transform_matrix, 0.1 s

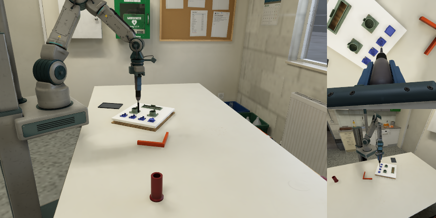R 464 -111 223, 0 0 -100, -32 -95 0, 34. Base. Camera -253 -1186 569, 60 72 -34, 77 -64 2
matrix: 0.949 -0.317 0.000 0.464 -0.317 -0.949 0.002 -0.111 -0.001 -0.002 -1.000 0.223; gripper: 0.034
base: 0.000 0.000 0.000

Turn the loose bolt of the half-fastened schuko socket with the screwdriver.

matrix: 0.949 -0.317 0.000 0.464 -0.317 -0.949 0.002 -0.111 0.000 -0.002 -1.000 0.220; gripper: 0.024
